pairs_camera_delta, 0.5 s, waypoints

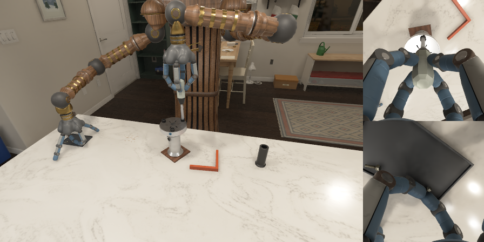R -588 135 1104, 4 85 53, 89 20 -40, 0, tips 0 -8 161, 138 0 163, 0 9 161, -140 0 163. L -3 -150 843, 6 85 52, 98 5 -19, 27, tips 0 22 178, 24 0 177, -1 -24 178, -23 0 177. Base. Camera 1434, -5 -85 -53

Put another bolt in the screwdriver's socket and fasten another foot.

R: position x=+0 y=+1 z=-1 rotation rx=+0.1 ry=+0.0 rz=+0.0 thumb thumb_x=+0 thumb_y=+3 thumb_z=-1 index index_x=-11 index_y=+0 index_z=+7 middle middle_x=+0 middle_y=-3 middle_z=-2 ring ring_x=+7 ring_y=+0 ring_z=+6 | L: position x=+1 y=+6 z=+4 rotation rx=+0.2 ry=+0.1 rz=-0.1 grip=-15 thumb thumb_x=+0 thumb_y=-23 thumb_z=-13 index index_x=-30 index_y=+0 index_z=-19 middle middle_x=+1 middle_y=+32 middle_z=-20 ring ring_x=+31 ring_y=+0 ring_z=-20 | base forward=+0 left=+0 turn_left=+0.0
